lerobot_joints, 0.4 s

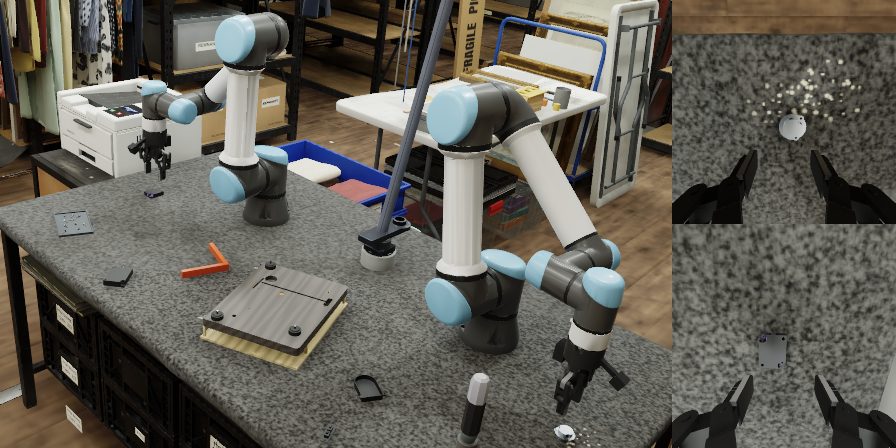R joints -83 -2 136 134 90 93, 237 -773 75, 0 -2 -100, 7 -100 2, 65. L joints -82 -11 141 130 90 8, 235 716 86, 0 0 -100, 100 0 0, 57. Camera 1482 1122 1032, -67 -59 -44, -69 72 9
{"right_j1.pos": -83.2, "right_j2.pos": -1.5, "right_j3.pos": 135.6, "right_j4.pos": 134.4, "right_j5.pos": 89.9, "right_j6.pos": 92.6, "right_grip.pos": 77, "left_j1.pos": -82.2, "left_j2.pos": -10.8, "left_j3.pos": 141.1, "left_j4.pos": 130.1, "left_j5.pos": 89.8, "left_j6.pos": 8.0, "left_grip.pos": 67}

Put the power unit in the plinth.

{"right_j1.pos": -81.5, "right_j2.pos": -0.4, "right_j3.pos": 137.1, "right_j4.pos": 136.9, "right_j5.pos": 89.9, "right_j6.pos": 95.6, "right_grip.pos": 59, "left_j1.pos": -82.2, "left_j2.pos": -10.8, "left_j3.pos": 141.1, "left_j4.pos": 130.1, "left_j5.pos": 89.8, "left_j6.pos": 8.0, "left_grip.pos": 67}
